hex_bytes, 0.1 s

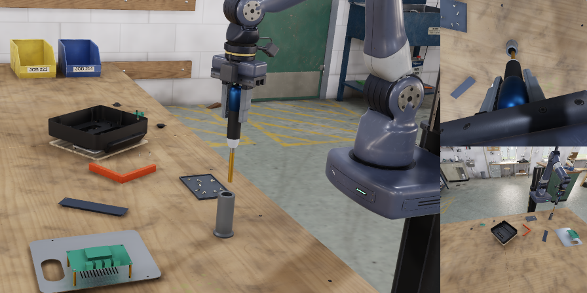R 60 376 1274, 0 100 -1, 79 -1 -61, 34. Base. Camera 664, 3 33 94, 100 -8 0

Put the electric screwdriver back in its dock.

8077F387B800800800FF7800800800
